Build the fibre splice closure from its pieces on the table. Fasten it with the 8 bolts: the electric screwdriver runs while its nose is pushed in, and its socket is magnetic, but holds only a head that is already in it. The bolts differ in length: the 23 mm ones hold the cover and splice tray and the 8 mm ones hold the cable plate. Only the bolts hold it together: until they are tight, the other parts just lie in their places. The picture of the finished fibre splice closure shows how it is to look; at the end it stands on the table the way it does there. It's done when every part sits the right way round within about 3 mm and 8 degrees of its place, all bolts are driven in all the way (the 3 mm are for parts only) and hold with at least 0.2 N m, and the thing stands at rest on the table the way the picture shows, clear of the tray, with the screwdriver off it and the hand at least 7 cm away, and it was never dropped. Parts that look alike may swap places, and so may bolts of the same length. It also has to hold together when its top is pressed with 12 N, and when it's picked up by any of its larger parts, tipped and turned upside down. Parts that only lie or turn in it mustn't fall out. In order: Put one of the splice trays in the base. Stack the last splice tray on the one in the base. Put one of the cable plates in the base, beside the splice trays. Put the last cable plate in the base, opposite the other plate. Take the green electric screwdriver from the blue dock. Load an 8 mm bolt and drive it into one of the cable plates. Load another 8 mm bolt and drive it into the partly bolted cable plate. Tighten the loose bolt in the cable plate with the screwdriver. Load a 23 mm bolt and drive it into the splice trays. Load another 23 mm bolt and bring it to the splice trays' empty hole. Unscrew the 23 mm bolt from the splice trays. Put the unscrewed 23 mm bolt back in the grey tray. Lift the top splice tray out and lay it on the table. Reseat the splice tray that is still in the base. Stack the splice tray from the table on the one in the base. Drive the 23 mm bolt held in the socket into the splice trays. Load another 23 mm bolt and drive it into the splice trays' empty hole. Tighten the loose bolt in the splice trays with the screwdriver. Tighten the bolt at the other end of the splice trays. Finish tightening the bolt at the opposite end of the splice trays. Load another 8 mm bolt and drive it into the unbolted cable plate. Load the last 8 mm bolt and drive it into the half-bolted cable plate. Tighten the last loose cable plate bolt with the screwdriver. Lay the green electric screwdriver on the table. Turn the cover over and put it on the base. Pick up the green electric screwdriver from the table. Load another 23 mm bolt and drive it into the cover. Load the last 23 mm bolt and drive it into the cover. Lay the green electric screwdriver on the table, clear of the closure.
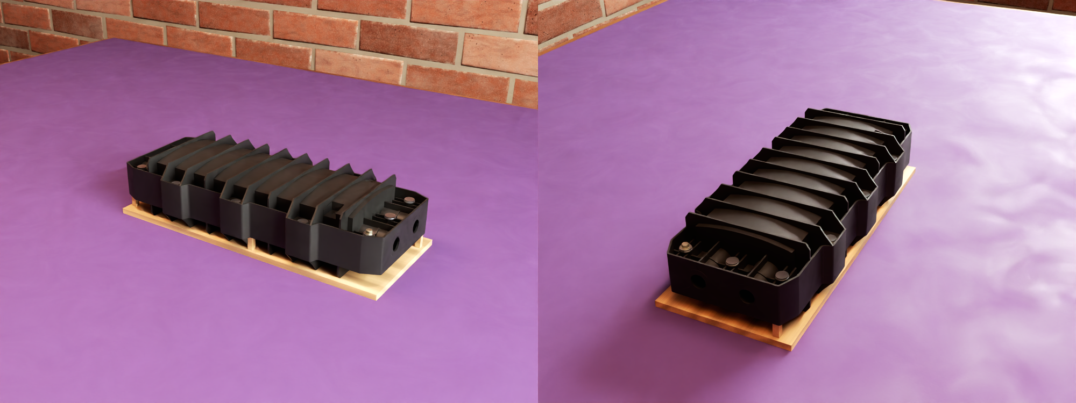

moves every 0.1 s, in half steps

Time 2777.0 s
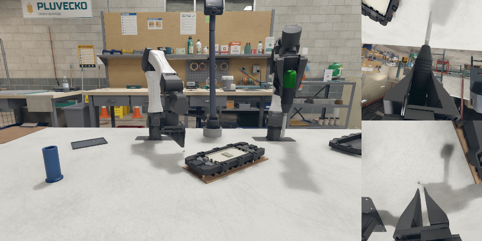C513 R505566443504600499528498404012 L588513405474561425595500468035

R496482508500420498500
R502482490494422496500
R506490478490432494500
R504506488496454496500
R500520502502474498500
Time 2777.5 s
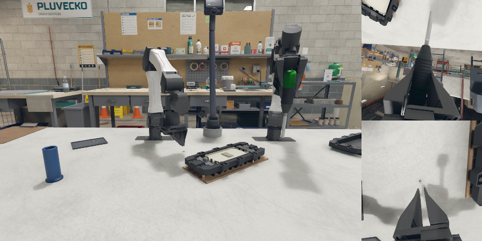C513 R504565443505600498560496420012 L588513405474561425595500468035

R500520504502488498500
hold
hold
hold
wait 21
R502516498500498498500
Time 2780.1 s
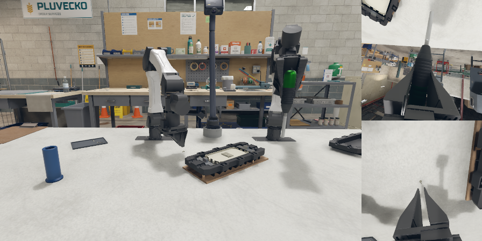C513 R504566443505600498562496422012 L588513405474561425595500468035

R504524492496500500500
R504534488494502502500
R502544492
R498548496
R496544500498502504500
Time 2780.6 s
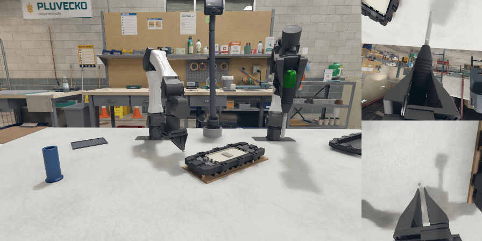C513 R505570443505600497562495422012 L588513405474561425595500468035

R496538502500502504500
R496530502500502504500
R496526502
R496522502500502504500
hold
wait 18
